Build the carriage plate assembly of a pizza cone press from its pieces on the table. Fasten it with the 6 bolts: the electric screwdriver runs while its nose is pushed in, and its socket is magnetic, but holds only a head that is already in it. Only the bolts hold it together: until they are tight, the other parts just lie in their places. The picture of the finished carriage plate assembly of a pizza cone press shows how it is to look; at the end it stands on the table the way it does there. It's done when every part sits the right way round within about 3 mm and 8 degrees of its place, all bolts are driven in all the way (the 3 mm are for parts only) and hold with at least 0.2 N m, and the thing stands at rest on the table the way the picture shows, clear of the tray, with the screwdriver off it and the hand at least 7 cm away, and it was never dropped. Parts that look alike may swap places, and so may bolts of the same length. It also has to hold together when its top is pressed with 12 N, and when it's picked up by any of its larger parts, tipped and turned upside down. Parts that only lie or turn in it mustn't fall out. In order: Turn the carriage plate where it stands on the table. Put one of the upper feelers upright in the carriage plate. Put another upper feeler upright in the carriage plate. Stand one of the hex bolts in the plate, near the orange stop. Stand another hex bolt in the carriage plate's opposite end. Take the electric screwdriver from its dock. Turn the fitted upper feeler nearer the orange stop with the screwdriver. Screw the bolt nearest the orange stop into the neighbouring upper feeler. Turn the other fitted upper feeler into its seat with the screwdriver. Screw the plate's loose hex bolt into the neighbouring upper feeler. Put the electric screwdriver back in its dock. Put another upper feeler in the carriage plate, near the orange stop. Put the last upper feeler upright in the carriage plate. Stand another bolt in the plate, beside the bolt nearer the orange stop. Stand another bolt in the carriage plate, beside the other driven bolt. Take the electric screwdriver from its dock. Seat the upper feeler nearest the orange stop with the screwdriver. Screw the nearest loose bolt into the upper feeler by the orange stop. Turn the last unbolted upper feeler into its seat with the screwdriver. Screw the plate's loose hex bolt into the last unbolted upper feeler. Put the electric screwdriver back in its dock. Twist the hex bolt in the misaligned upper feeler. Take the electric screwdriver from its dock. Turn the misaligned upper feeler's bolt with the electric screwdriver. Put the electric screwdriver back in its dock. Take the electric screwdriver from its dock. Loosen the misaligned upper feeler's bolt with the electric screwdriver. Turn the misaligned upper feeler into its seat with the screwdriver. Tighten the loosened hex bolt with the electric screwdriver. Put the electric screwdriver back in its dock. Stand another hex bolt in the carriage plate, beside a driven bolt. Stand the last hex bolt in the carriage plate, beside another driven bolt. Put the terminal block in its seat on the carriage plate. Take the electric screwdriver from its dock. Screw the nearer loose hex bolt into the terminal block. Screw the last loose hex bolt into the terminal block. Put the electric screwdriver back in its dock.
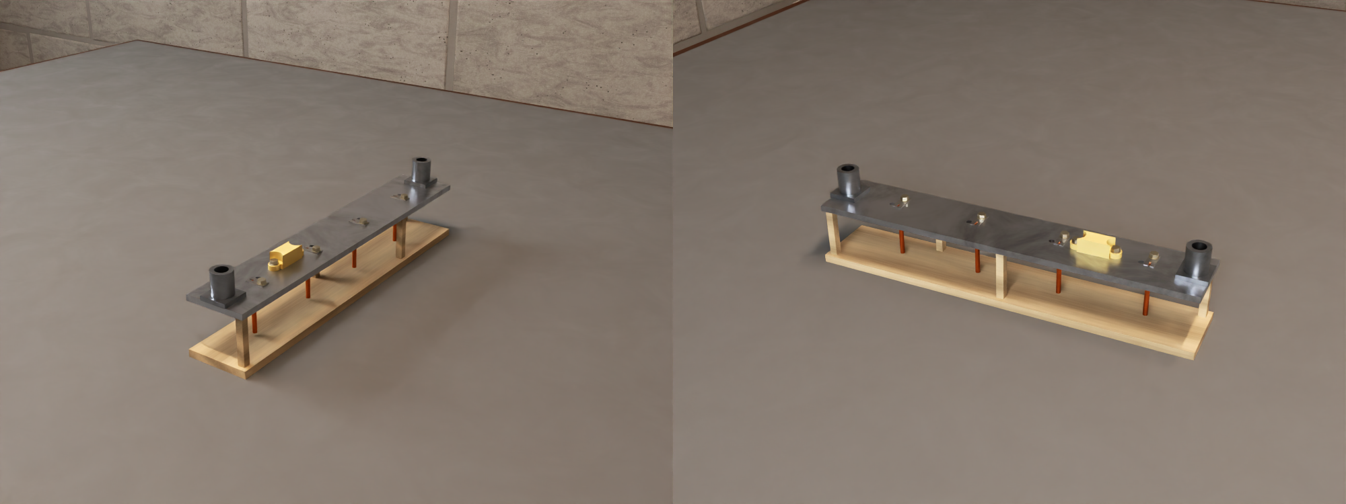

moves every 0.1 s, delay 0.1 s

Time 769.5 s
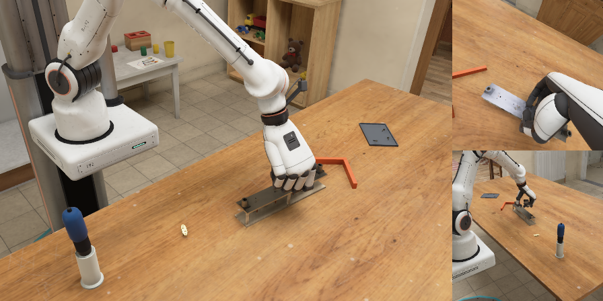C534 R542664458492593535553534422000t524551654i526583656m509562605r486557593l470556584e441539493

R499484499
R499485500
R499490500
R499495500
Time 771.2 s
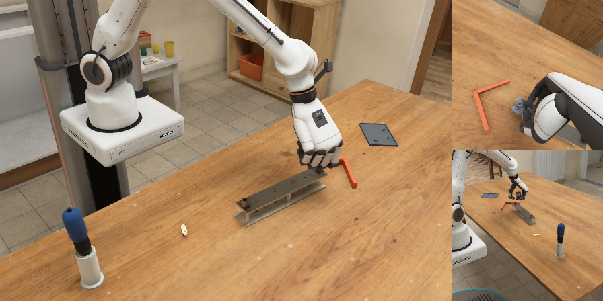C534 R563658477492593535553534422000t524551654i526583656m509562605r486557593l470556584e457537510

B500564500
B501567500
B501568500
B501569500
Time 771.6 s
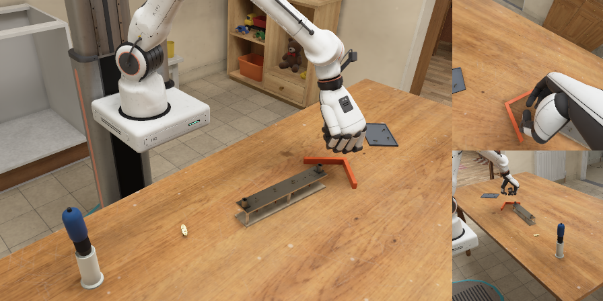C534 R584658496492593535553534422000t524551654i526583656m509562605r486557593l470556584e478537529

B500569501
B500570501
B500568500
B501565500
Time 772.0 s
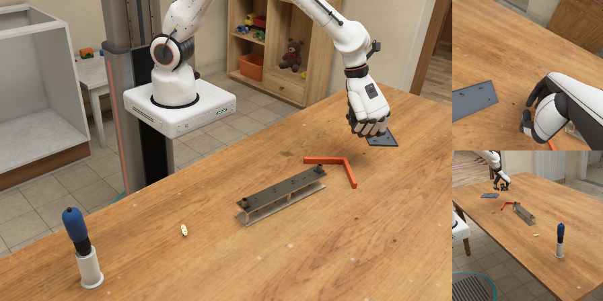C534 R607657517492593535553534422000t524551654i526583656m509562605r486557593l470556584e501537550

R498499500 B501561500
B500557500
B500552501
B500547501
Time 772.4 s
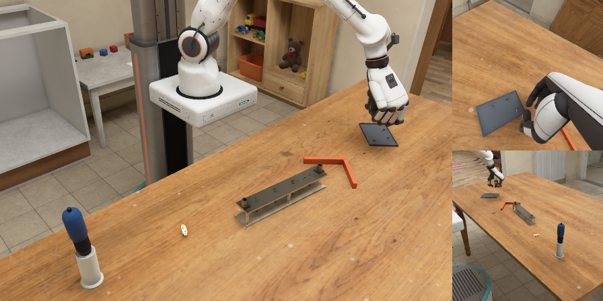C534 R626658535492593535553534422000t524551654i526583656m509562605r486557593l470556584e521537568

B500540500
B500533500
B501526500
B501519500
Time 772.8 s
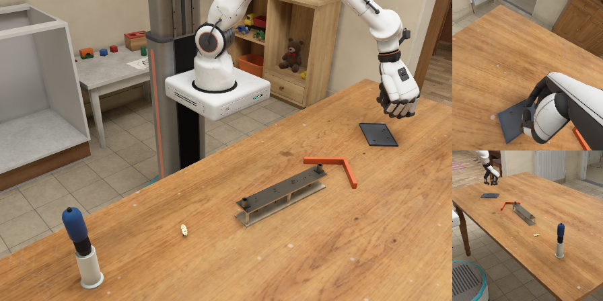C534 R639658547492593535553534422000t524551654i526583656m509562605r486557593l470556584e534537581

B500510500
hold
hold
hold
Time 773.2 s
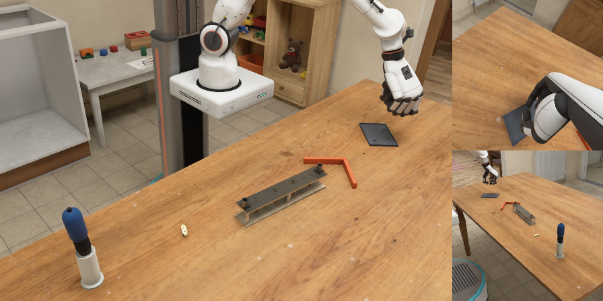C534 R642657549492593535553534422000t524551654i526583656m509562605r486557593l470556584e538537584

hold
hold
hold
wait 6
R498496500
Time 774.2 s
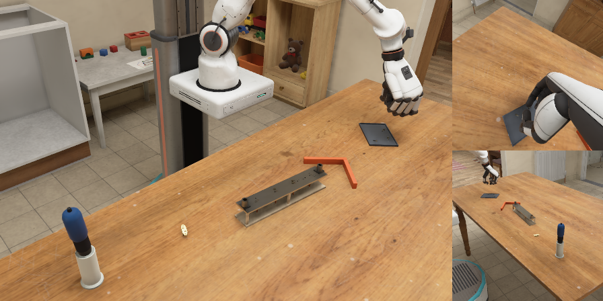C534 R642658549492593535553534422000t524551654i526583656m509562605r486557593l470556584e538537584

R497492501
R497493502501505501500
R497498504503511503500
R498502505504515505500
